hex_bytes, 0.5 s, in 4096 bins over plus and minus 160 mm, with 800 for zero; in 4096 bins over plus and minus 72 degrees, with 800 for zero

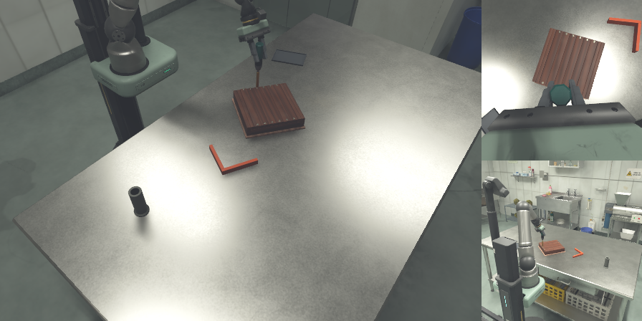R 77 736 1162, 29 87 -40, -81 0 -59, 28. Base. Camera 933, 0 75 66, 100 0 0

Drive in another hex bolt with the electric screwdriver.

7E180382E800800800FFF800800800
